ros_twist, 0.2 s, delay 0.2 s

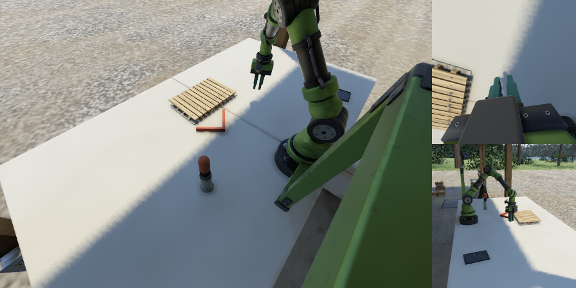R 345 -219 839, -1 1 -100, -88 -48 0, 15. Camera 29 445 1297, 40 -44 -80, -74 -67 0

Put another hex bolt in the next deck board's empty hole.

twist: {linear: {x: -0.065, y: -0.053, z: -0.003}, angular: {x: 0.18, y: 0.07, z: -0.68}}
gripper: {position: 0.020}
